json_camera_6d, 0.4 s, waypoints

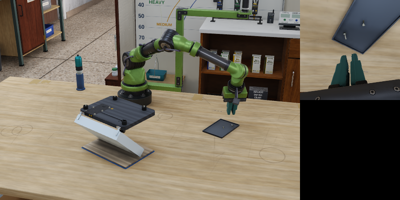R 354 47 1828, -2 75 66, -100 3 -6, 10. Camera 840, -1 -92 -40
{"arm": {"position": [0.354, 0.047, 1.828], "rotation": [0.061, 0.665, -0.745, -0.998, 0.026, -0.058], "gripper": 0.010}}

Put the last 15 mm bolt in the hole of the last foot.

{"arm": {"position": [0.358, 0.096, 1.818], "rotation": [0.050, 0.663, -0.747, -0.999, 0.025, -0.044], "gripper": 0.010}}
